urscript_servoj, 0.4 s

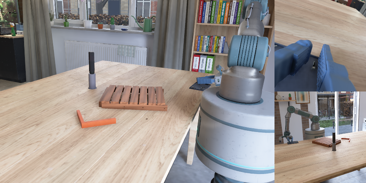R joints 92 60 110 86 77 10, 256 -483 30, 97 -2 -25, -2 -100 1, 15. Torso joints 117. Base. Camera 66 942 405, 37 -87 -32, -92 -40 3
servoj([1.6026, 1.0419, 1.9211, 1.5012, 1.3377, 0.1693])
rq_move(212)
set_torso([0.117])
set_base([0.000, 0.000, 0.0000])

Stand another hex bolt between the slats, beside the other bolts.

servoj([1.6021, 1.0587, 1.9104, 1.5026, 1.3370, 0.1639])
rq_move(229)
